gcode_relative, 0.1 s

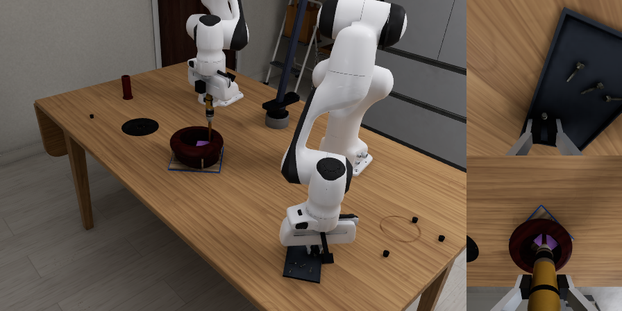R 377 14 221, 0 0 -100, 0 100 0, 30. L 477 601 16, -3 -4 -100, 81 -59 0, 7. Camera 1236 1090 859, -57 -63 -53, -75 66 3

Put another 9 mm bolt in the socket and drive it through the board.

T1 G91 G1 X0.0 Y0.0 Z0.0 A0.0 B0.0 C0.0 S0.0
T2 G91 G1 X0.0 Y0.0 Z0.0 A0.0 B0.0 C0.0 S0.4
